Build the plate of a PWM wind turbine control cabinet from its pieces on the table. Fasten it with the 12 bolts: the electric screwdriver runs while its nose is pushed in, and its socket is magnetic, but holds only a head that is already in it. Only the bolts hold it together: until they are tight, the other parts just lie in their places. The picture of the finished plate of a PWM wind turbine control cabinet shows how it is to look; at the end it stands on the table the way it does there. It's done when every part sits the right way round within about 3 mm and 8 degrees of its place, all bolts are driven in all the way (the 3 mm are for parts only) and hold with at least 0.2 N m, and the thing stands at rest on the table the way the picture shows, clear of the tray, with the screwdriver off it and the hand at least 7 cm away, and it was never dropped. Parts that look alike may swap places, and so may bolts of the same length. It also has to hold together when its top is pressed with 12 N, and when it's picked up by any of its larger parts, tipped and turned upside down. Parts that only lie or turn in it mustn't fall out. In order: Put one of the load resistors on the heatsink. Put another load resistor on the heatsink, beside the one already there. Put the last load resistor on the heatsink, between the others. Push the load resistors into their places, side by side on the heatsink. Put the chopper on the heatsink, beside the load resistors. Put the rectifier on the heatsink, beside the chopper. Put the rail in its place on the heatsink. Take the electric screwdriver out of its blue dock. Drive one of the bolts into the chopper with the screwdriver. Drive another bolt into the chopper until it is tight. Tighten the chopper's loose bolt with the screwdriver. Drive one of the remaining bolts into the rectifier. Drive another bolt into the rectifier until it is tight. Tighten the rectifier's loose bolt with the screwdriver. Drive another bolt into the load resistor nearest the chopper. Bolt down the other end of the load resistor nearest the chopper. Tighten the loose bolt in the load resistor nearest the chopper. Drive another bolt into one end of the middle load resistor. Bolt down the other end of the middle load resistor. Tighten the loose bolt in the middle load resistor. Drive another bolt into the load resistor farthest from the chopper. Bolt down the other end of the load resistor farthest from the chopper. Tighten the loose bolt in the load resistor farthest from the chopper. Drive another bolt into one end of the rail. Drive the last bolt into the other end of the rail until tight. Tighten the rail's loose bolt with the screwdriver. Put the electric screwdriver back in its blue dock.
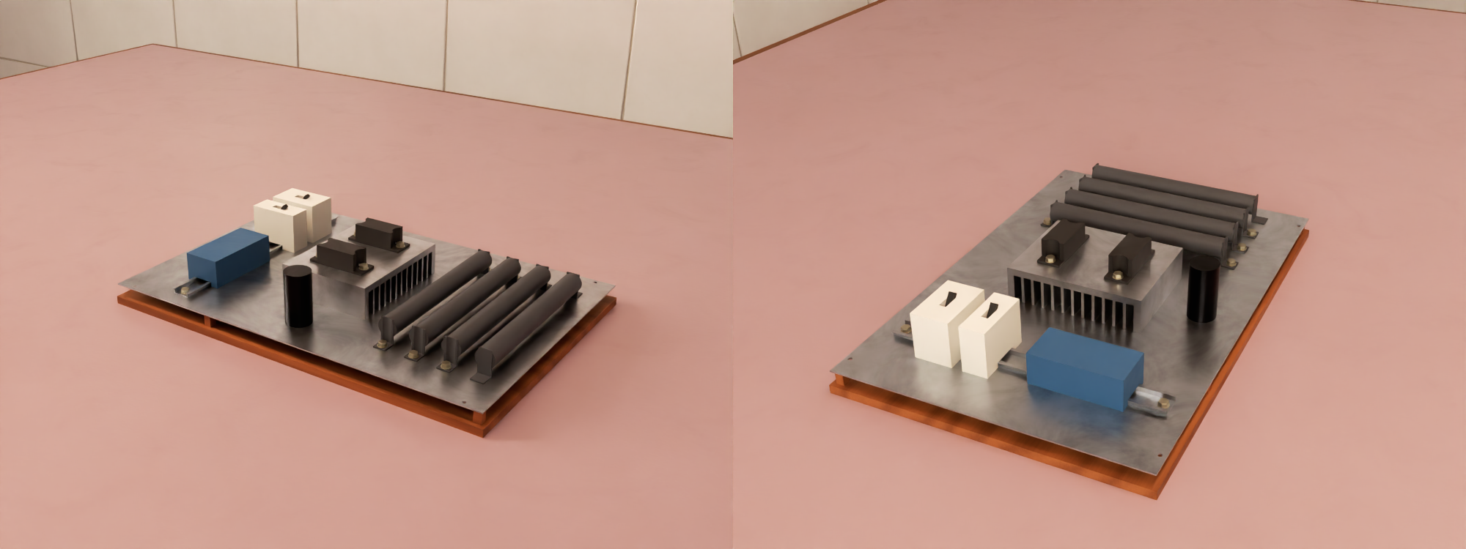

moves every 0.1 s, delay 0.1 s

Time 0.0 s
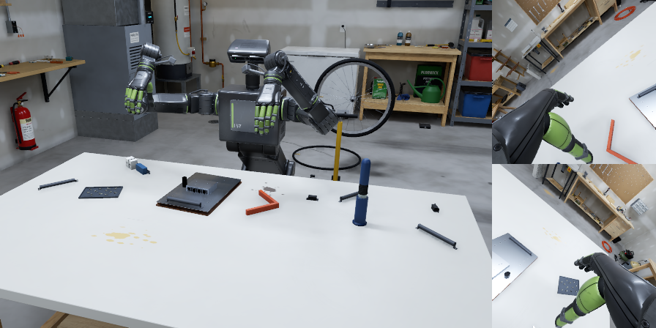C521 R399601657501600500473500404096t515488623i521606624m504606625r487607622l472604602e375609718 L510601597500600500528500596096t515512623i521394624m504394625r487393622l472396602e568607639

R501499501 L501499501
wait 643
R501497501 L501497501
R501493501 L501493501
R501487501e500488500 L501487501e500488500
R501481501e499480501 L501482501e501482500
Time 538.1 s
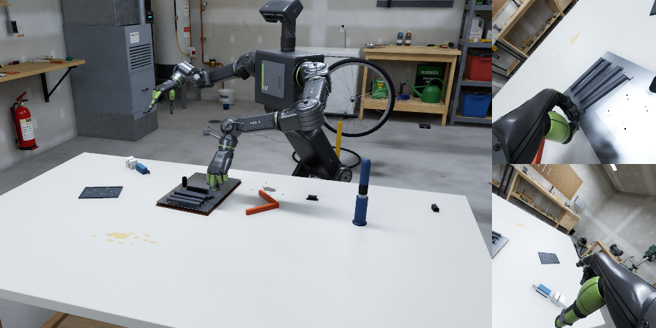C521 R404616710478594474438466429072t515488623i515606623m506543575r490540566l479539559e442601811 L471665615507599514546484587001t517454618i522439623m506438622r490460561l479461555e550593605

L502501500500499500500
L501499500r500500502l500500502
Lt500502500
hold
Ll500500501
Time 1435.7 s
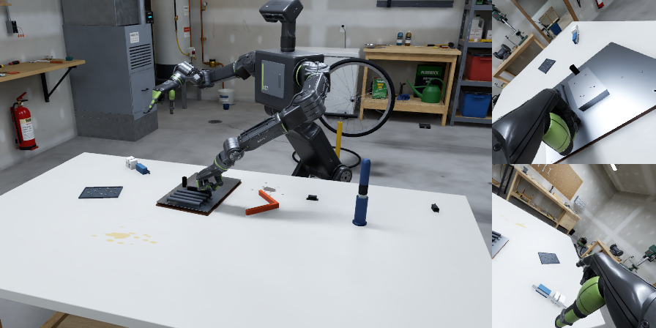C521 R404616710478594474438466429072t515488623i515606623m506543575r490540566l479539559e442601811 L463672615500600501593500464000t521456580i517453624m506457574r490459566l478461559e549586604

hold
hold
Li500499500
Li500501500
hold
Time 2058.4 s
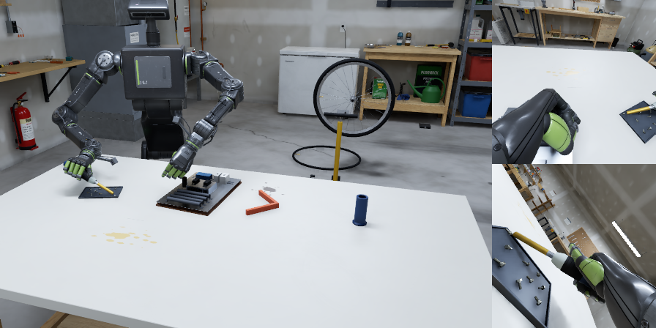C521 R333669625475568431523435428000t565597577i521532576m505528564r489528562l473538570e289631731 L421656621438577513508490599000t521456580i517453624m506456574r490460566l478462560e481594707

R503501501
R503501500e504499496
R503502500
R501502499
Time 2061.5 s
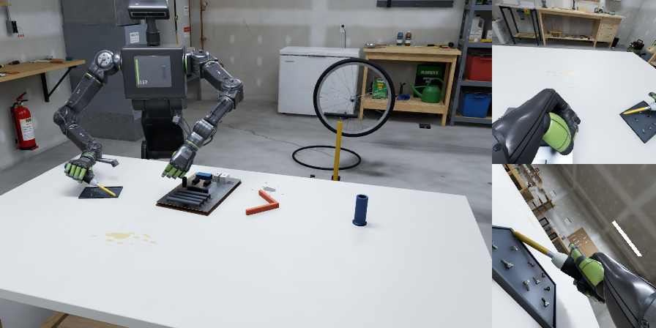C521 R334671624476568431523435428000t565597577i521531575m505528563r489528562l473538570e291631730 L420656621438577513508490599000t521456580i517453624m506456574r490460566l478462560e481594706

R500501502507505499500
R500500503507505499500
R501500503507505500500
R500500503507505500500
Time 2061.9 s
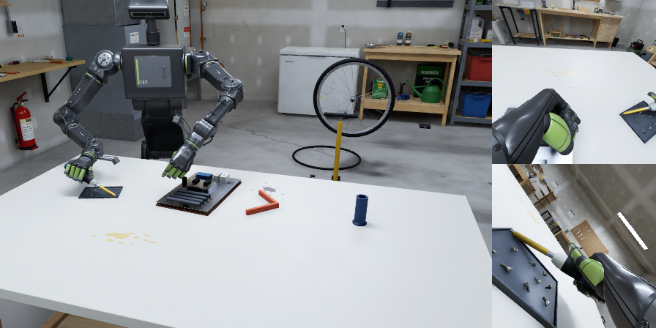C521 R334672626475575439517441421000t565597577i521531575m505528563r489528562l473538570e291631729 L421656621438577513508490599000t521456580i517453624m506456574r490460566l478462560e481594706

R500499503505503500500
R500499503504503500500
R500499504504503500500
R500499503504502500500
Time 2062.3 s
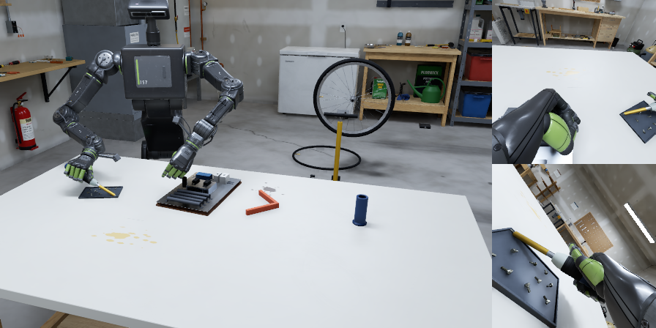C521 R334672627474580446513447416000t565597577i521531575m505528563r489528562l473538570e291630728 L421656621438577513508490599000t521456580i517453624m506456574r490460566l478462560e481594706

R501499501503502500500
R501499500
R500500500503502500500
R500500501505503499500
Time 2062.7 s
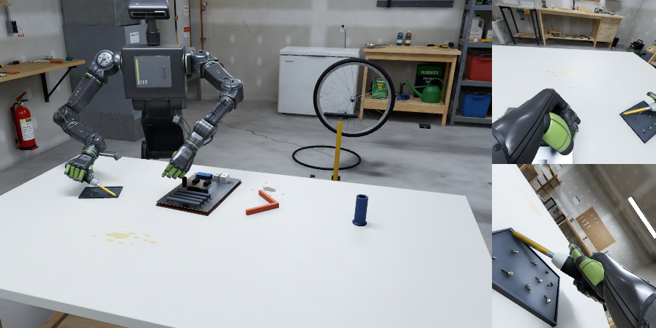C521 R334673628474582450510451414000t565597577i521531575m505528563r489528562l473538570e292630727 L421656621438577513508490599000t521456580i517453624m506456574r490460566l478462560e481594706

R501500502506504499500
R501499503507504499500
R501499503508505499500
R500500503508505499500
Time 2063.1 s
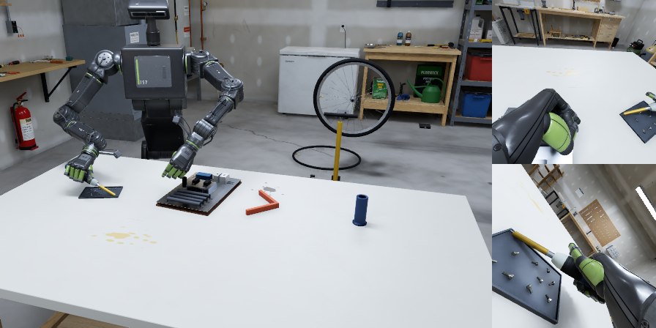C521 R334673629474587458505458409000t565597577i521531575m505528563r489528562l473538570e292630725 L421656621438577513508490599000t521456580i517453624m506456574r490460566l478462560e481594706

R500500502505503500500
hold
R500499501
hold
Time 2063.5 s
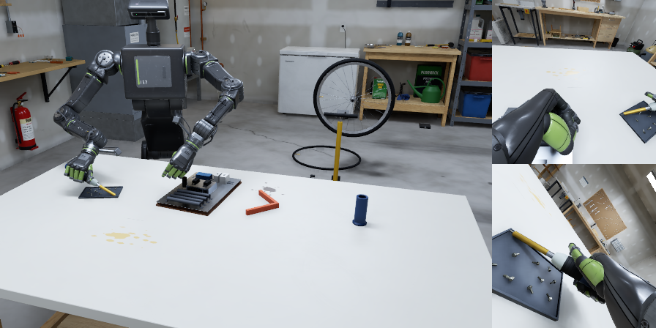C521 R335674630474590466501465406000t565597577i521531575m505528563r489528562l473538570e293629724 L421656621438577513508490599000t521456580i517453624m506456574r490460566l478462560e481594706

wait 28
R500498502
R499496503
R498495503r499502495
R498495503
R497493503
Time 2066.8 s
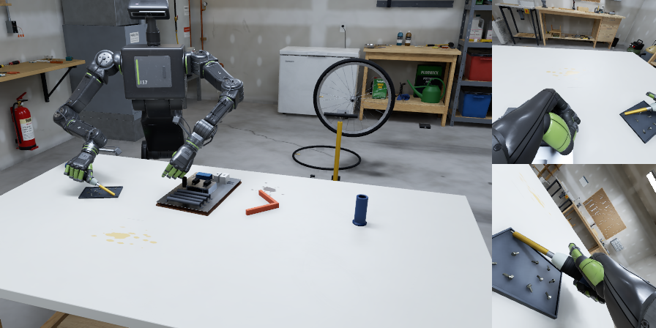C521 R334673630474590466501465406000t565597577i521531575m505528563r489528561l473538570e293629724 L421656621438577513508489599000t521456580i517453624m506456574r490460566l478462560e481594706

R494490503r500502495e493494498
R494490503
hold
hold
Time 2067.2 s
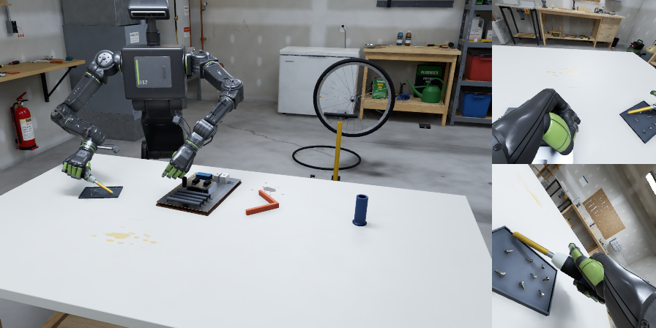C521 R332670631473590466501465406000t565597577i521531575m505528563r489528561l473538570e290627724 L421656621438577513508490599000t521456580i517453624m506456574r490460566l478462560e481594707

hold
hold
hold
hold
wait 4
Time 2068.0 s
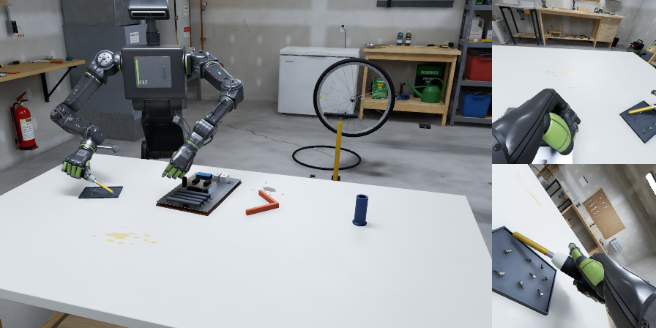C521 R332670631473590466501465406000t565597577i521531575m505528563r489528561l473538570e290627724 L421656621438577513508490599000t521456580i517453624m506456574r490460566l478462560e481594707

hold
hold
hold
hold
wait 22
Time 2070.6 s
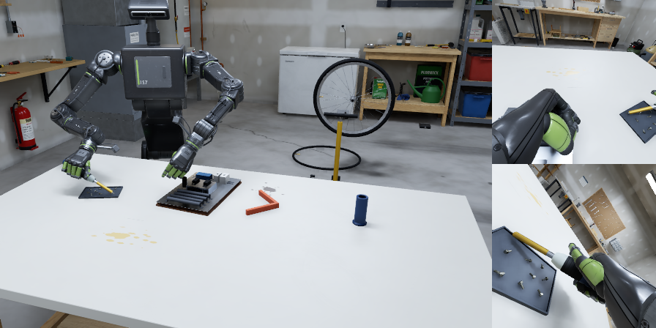C521 R332670631473590466501465406000t565597577i521531575m505528563r489528561l473538570e290627724 L421656621438577513508490599000t521456580i517453624m506456574r490460566l478462560e481594707

hold
hold
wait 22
R500497501
R500489500500499502500
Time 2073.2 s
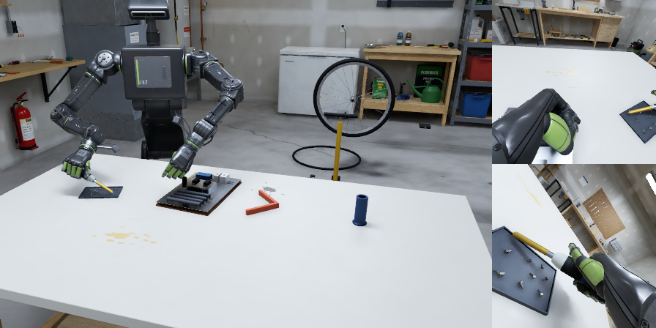C521 R332670631473590466501465406000t565597577i521531575m505528563r489528561l473538570e290627724 L421656621438577513508490599000t521456580i517453624m506456574r490460566l478462560e481594707

R499479498500498505500
R499473496500496508500
R500472495500494511500
R501471495500493514500
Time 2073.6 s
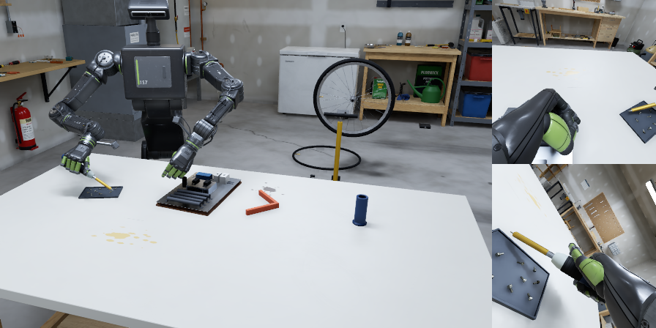C521 R331663630468588465507465406000t565597577i521531575m505528563r489528561l473538570e289625722 L421656621438577513508490599000t521456580i517453624m506456574r490460566l478462560e481594707

R503472495500493515500
R504473495500492515500
R506474495500492515500e501486486
R507476496500493515500
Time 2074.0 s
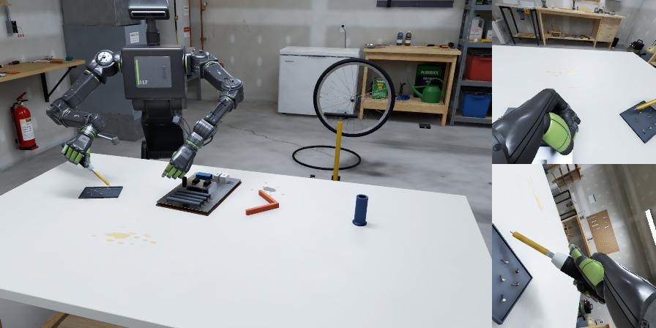C521 R332651627453579460525468408000t565597577i521531575m505528563r489528561l473538570e289620717 L421656621438577513508490599000t521456580i517453624m506456574r490460566l478462560e481594707

R508477496500493514500
R509478496501492514500
R509478495500492515500
R511479496500493515500
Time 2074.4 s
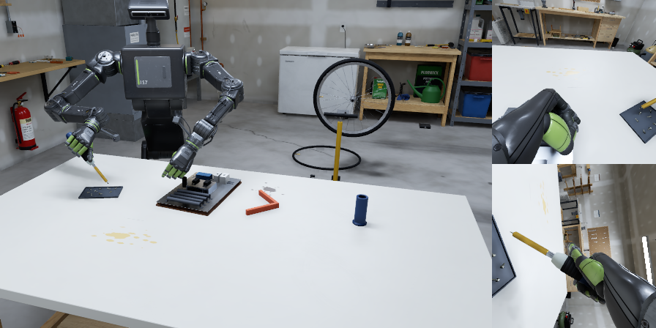C521 R334642624441567454541476412000t565597577i521531575m505528563r489528561l473538570e290615712 L421656621438577513508490599000t521456580i517453624m506456574r490460566l478462560e481594707

R512480497500493514500
R513481498500492514500
R513481499500492515500
R514483499500492515500
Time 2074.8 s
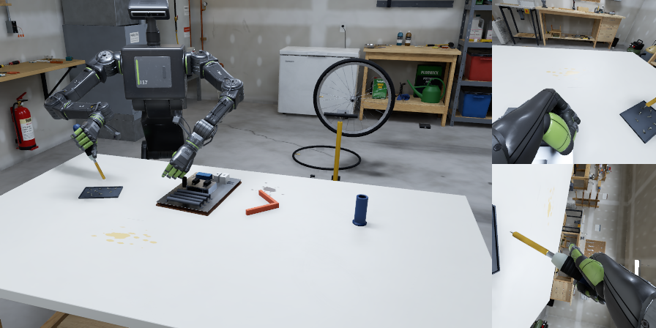C521 R338633622433552447555487418000t565597577i521531575m505528563r489528561l473538570e293611707 L421656621438577513508490599000t521456580i517453624m506456574r490460566l478462560e481594707

R514485499500492514500
R512487500500493513500e506490490
R511488501500494512500
R510491501501495510500
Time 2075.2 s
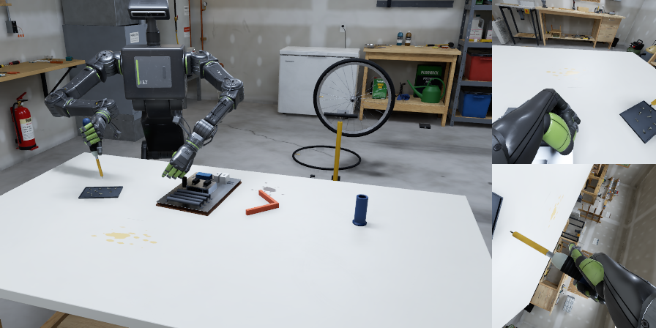C521 R344626621430536438566500425000t565597577i521531575m505528563r489528561l473538570e295607703 L421656621438577513508490599000t521456580i517453624m506456574r490460566l478462560e482594707

R508493502501496507500
R504496502500498504500
R501497501
hold
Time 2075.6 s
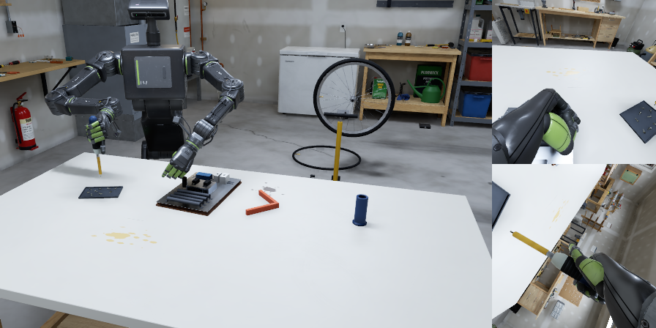C521 R347623621430527434570509429000t565597577i521531575m505528563r489528561l473538570e297606702 L421656621438577513508490599000t521456580i517453624m506456574r490460566l478462560e482594707

hold
hold
hold
hold
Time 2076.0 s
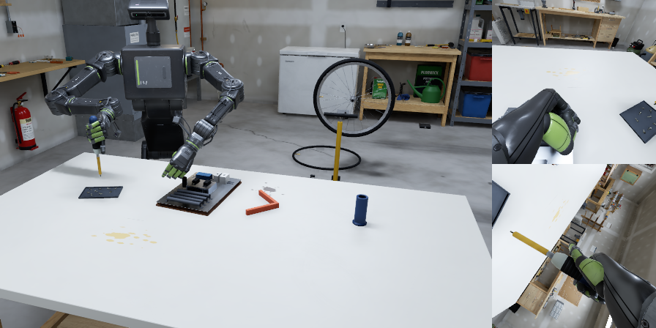C521 R347623621430527434570509429000t565597577i521531575m505528563r489528561l473538570e297606702 L421656621438577513508490599000t521456580i517453624m506456574r490460566l478462560e482594707

hold
B500501501
B502508509
B505520522
B509534536
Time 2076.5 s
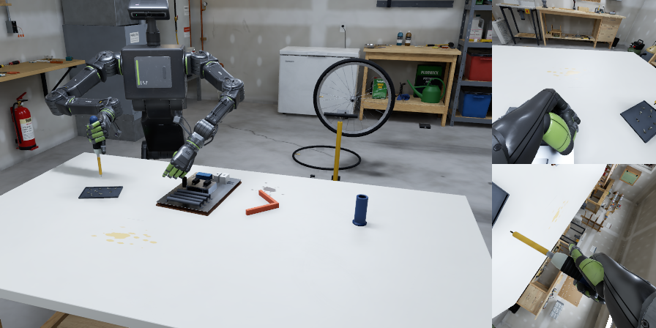C521 R349623620430528434570508429000t565597577i521531575m505528563r489528561l473538570e299606700 L422655621438577513507490599000t521456580i517453624m506456574r490460566l478462560e484594707

B511545548
B512553556
B512556560
B512555559
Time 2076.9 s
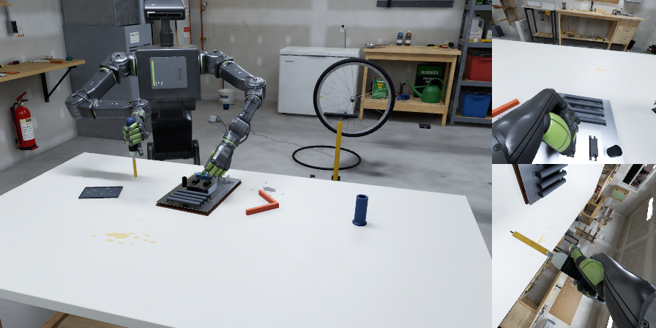C521 R391623613440527425579509440000t565597577i521531575m505528563r489528561l473538570e330606686 L463656625437577504493489599000t521456580i517453624m506456574r490460566l478462560e511594719

B511550555
B510543547
B508531534
B505518520
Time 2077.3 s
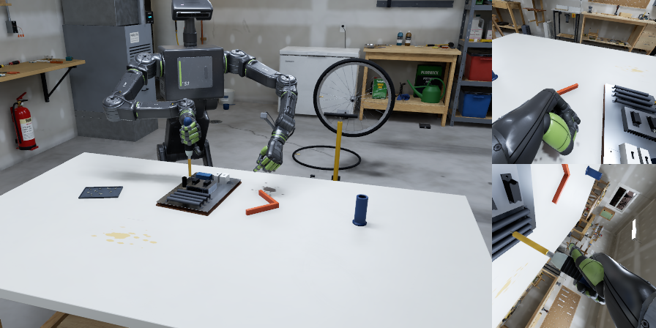C521 R441623614453527416588509453000t565597577i521531575m505528563r489528561l473538570e367606676 L511656637436577493477490597000t521456580i517453624m506456574r490460566l478462560e542594737

hold
hold
hold
hold
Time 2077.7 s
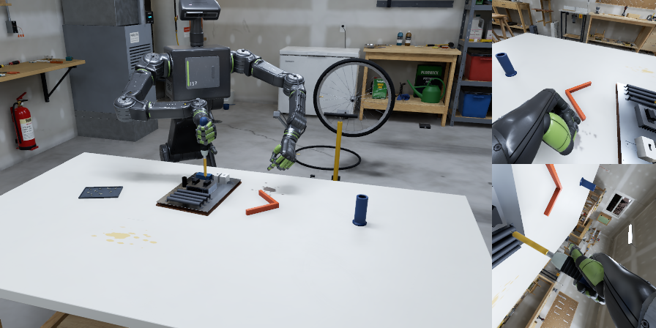C521 R450623615456527415590509456000t565597577i521531575m505528563r489528561l473538570e375606674 L519656640437577491474490596000t521456580i517453624m506456574r490460566l478462560e548594741

hold
hold
hold
hold
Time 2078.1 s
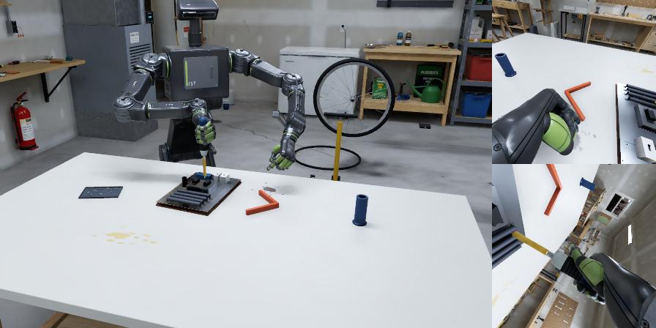C521 R451623615456527414590509457000t565597577i521531575m505528563r489528561l473538570e376606674 L519656640437577491474489596000t521456580i517453624m506456574r490460566l478462560e547594741

hold
hold
hold
hold
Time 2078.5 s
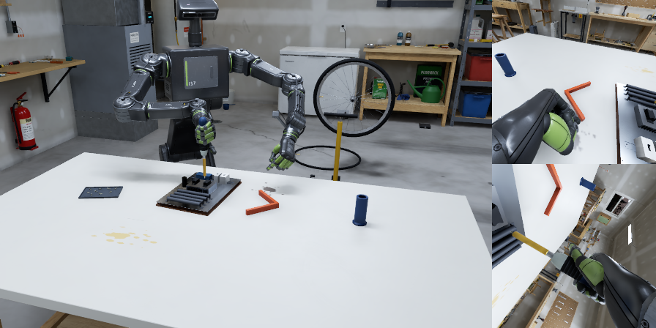C521 R450623615456527414590509457000t565597577i521531575m505528563r489528561l473538570e376606674 L519656640437577491474490596000t521456580i517453624m506456574r490460566l478462560e547594741

hold
hold
hold
hold
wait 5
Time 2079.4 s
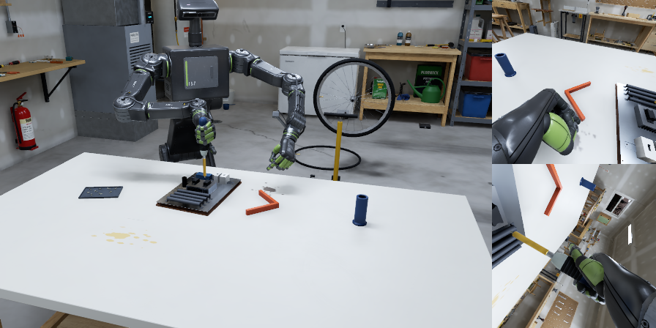C521 R450623615456527414590509457000t565597577i521531575m505528563r489528561l473538570e375606674 L519656640437577491474490596000t521456580i517453624m506456574r490460566l478462560e547594741

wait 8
R499497501
hold
R498502502
R498510502
R498513501
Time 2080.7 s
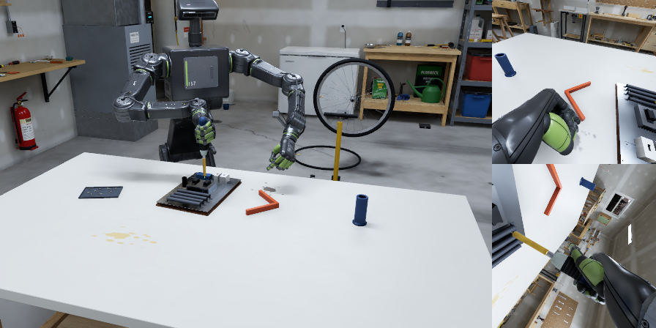C521 R450623615456527414590508457000t565597577i521531575m505528563r489528561l473538570e375606674 L519656640437577491474490596000t521456580i517453624m506456574r490460566l478462560e547594741

R499510501
R500505501
hold
hold
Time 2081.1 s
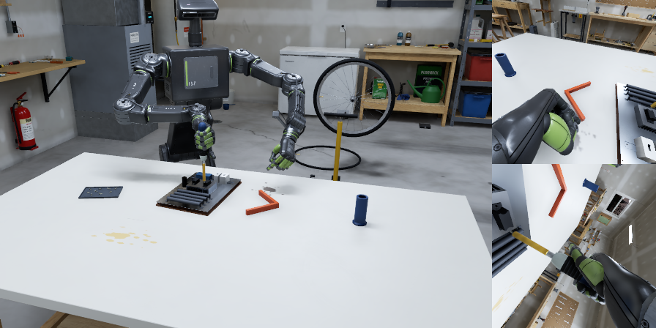C521 R450628615456527414590509457000t565597577i521531575m505528563r489528561l473538570e375608675 L519656640437577491474490596000t521456580i517453624m506456574r490460566l478462560e547594741

hold
hold
hold
hold
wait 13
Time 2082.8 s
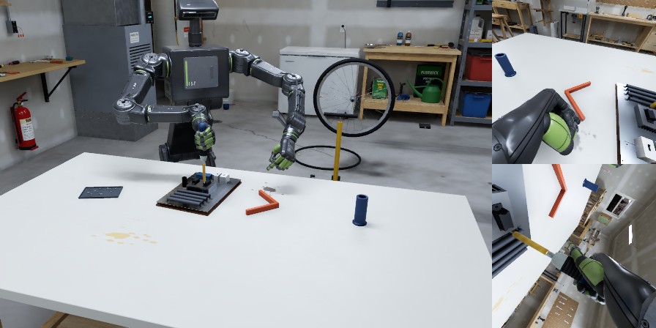C521 R450628615456527414590509457000t565597577i521531575m505528563r489528561l473538570e375608675 L519656640437577491474490596000t521456580i517453624m506456574r490460566l478462560e547594741

hold
hold
hold
hold
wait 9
